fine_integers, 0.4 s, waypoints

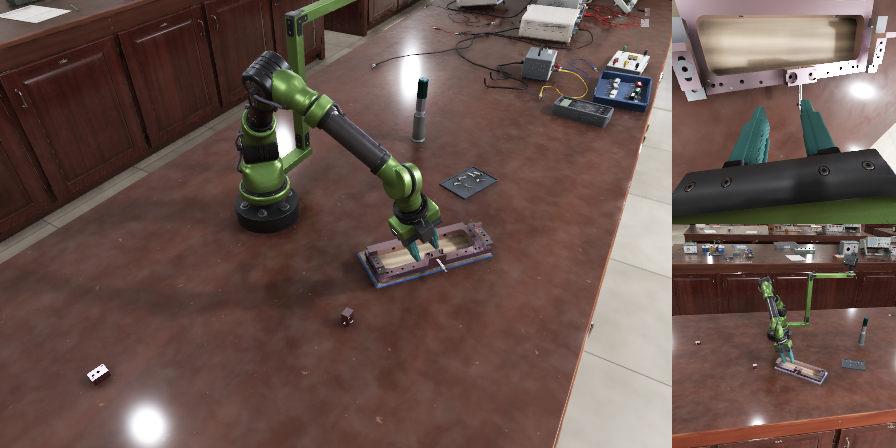R 460 -22 864, 15 32 -94, 49 80 35, 38. Camera 727 -774 1572, -42 65 -63, 85 53 -2
45972,-2212,86398,8089,29229,5432,3762

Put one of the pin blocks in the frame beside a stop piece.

42396,-11775,86966,4083,25948,7579,3762
